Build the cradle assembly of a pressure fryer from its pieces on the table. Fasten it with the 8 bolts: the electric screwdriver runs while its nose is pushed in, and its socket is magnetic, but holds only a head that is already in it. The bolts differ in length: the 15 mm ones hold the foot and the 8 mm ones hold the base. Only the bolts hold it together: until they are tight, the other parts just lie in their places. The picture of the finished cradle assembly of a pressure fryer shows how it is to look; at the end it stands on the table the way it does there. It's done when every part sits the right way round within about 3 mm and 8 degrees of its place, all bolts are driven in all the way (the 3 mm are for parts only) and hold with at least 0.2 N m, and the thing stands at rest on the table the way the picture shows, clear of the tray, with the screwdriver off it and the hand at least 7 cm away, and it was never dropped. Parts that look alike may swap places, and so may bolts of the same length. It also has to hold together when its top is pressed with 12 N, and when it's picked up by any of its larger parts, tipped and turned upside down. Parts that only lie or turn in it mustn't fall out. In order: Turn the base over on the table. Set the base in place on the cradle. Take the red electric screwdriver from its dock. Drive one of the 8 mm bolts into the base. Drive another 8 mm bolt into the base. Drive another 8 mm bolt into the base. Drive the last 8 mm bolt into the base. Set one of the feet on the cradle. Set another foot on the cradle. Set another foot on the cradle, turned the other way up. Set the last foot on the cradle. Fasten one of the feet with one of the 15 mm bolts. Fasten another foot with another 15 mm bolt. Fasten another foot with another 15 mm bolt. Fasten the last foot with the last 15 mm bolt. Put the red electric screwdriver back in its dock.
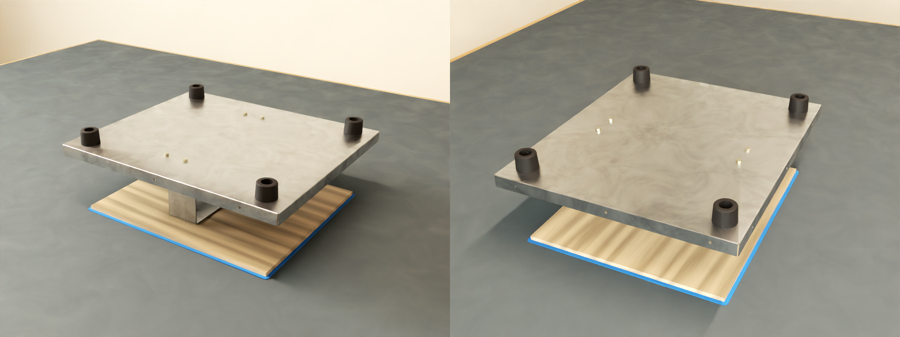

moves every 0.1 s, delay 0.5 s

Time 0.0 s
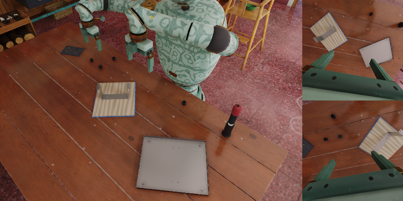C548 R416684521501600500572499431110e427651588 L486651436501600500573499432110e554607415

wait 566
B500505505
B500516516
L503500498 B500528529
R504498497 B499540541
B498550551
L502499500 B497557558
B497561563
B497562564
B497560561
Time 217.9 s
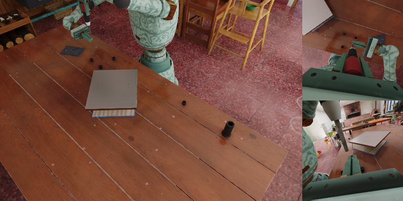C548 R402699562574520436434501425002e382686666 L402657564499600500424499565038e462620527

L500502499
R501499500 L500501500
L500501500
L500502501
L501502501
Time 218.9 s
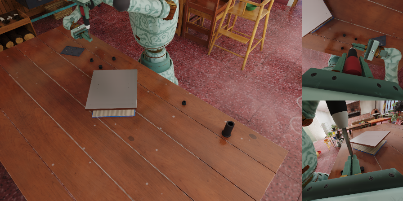C548 R402699562574520436434501425002e382686666 L401661562500600500424500565038e462622526

R501497500496500496500
R501497499495500494500
R501497500494500494500
R502498500494500494500
R502498500495500494500
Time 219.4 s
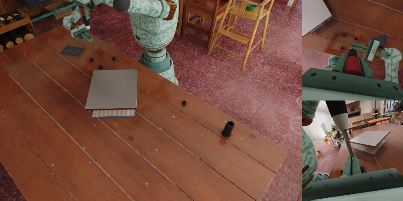C548 R402700562574520436434501425002e382686666 L401662562499600501424499565038e462623526

R502498499497500496500 L500499500
R502498500498500498500 L500497500
L500497500
L500498501
R501499500
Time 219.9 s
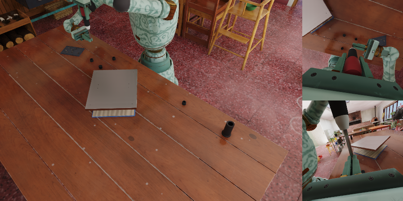C548 R402699561575507434434501425003e384690666 L401662562500600500424500565038e462623526

hold
hold
hold
hold
hold
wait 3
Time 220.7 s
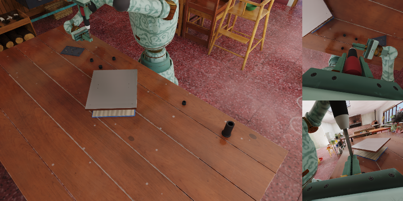C548 R402699561575504434434501425002e385692665 L401661562500600500424500565038e462622526

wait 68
R501499500500500500514
R501499500500500500507
R501500500500500500497
hold
R500500501500500500497
hold
hold
hold
hold
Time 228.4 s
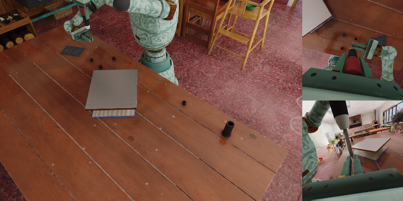C548 R402699561575504434434501425013e385692665 L400662562499600500424499565038e462623526

hold
R498499502 L501496500
R494499506 L501491499
R486498514 L503489491
R477498523 L507492477
R469498528 L511496463
R465499531 L514498455
R464498531500499500500e493486509 L515498452
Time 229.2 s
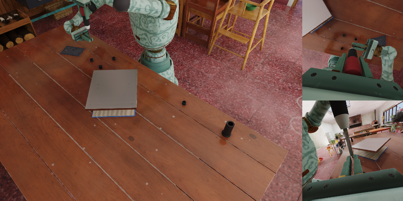C548 R401699562575504434434501425008e385692666 L401661561499600500424499565038e462622526

R465498530 L517499451
R472498524 L517500450
R481499516 L516500450e523505479
R490499509e499496499 L514503450
R497499504 L512508452
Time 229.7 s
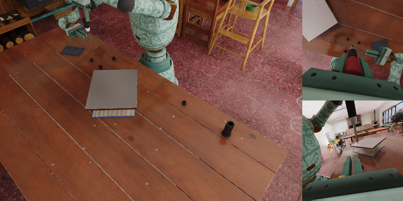C548 R388699573575504434434501425008e383688672 L404659547499600501424499565038e469621518

L510516454
L508517455
L511519457
L513517458
L512516459
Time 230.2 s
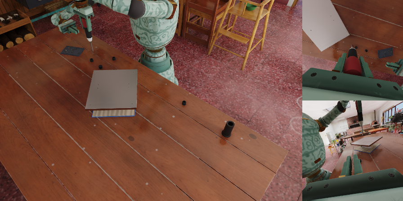C548 R375697584575504435434500424008e382682673 L412659521499600500424499565038e481623507

L511518460
L510516465
L509514475
L507511485
L504509493
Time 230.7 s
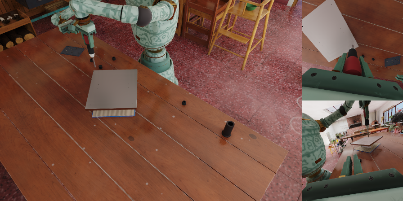C548 R375698584576504435435501424008e381683673 L418670495499600501424499565038e490630499

L502506498
hold
hold
hold
L501498501
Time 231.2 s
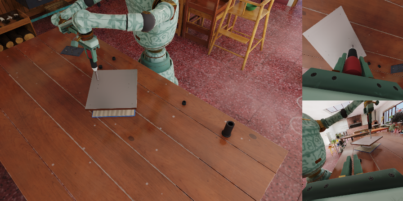C548 R375698584576504435435501424008e381683673 L422679480499600500424499565038e492635496

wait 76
R500500501501500500500 L501499500
R498500502505500501500 L500500498
R494501502512501502500 L500501496
R490503503520502504500 L500502496
R485505504527504506500 L500502497
R481508505532506507500 L500501499
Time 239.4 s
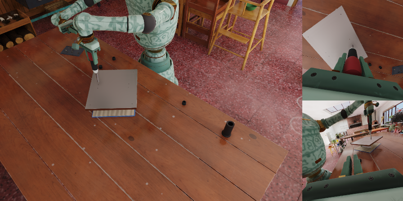C548 R375698584576504435435501424008e381683673 L422680480499600500424499565038e493635496

R479510506534509508500 L501500500
R480512507534511509500 L502500500
R480514508533513510500
R481517507532515511500 L502498502
R482518506531516512500
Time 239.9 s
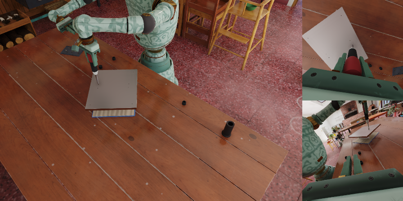C548 R370700585572530437431521431008e378674673 L422682478499600500424499565038e492636496

R483518506529518513500 L499497501
R483518507528520515500
R484518507526521516500 L499498500
R485517507525522517500 L501499499
R487518506523522518500 L502499499
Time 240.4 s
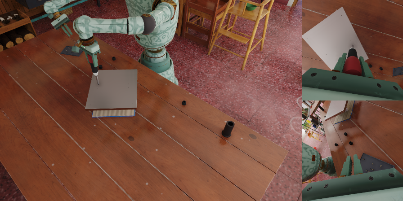C548 R359709589550574455414540469008e375662670 L422683478499600500424499565038e493636496

R489519505518519517500
R491523505511513512500
R493527504506506506500
R496530503502502502500
R499527501
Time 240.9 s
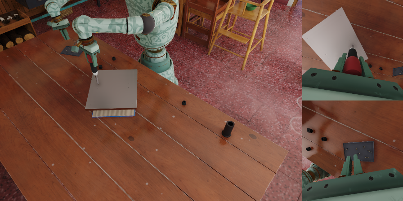C548 R350719592515598486404518520008e375656663 L422683478499600500424499565038e492636496

R500520501
R500512501
hold
hold
R501499500
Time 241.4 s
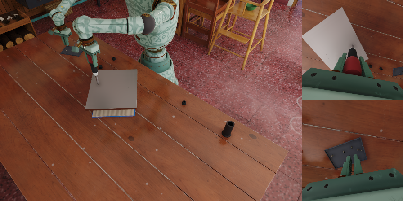C548 R346731594500600500407500537008e375660658 L422683478499600500424499565038e492636496

hold
hold
hold
hold
hold
hold
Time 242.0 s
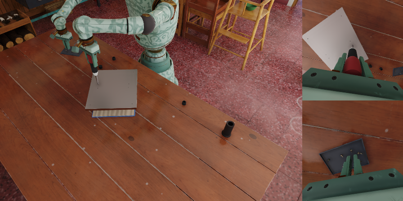C548 R346738594499600500407500537008e376663658 L422683478499600500424499565038e492636496

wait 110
R501500500
R500503498500502500500 L500499502
R500506497 L500500502
R499506497500502500500
R499505497500502500500 L501499500
R499505499 L501498501
R501505500
R501505500 L499499501
R500504500
L499499501
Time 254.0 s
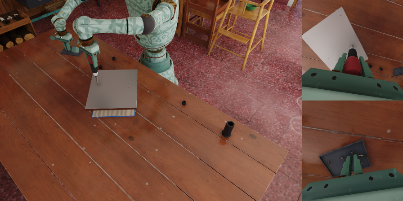C548 R345740593500600500408500539008e376665656 L422683478499600500424499565038e492637496

L500499500
L501499499
hold
L501499500
L500499501
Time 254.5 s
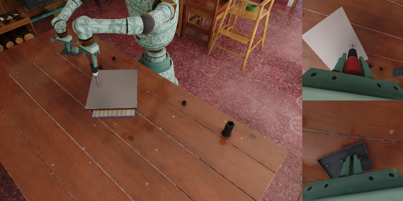C548 R345743592500600500408500540008e377667654 L421683478500600500424500565038e491637496

hold
hold
hold
hold
hold
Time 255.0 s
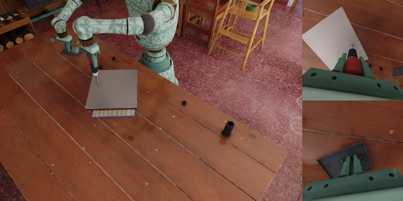C548 R345743592500600500408500540008e377667654 L422683478499600501424499565038e492637496

hold
hold
hold
hold
hold
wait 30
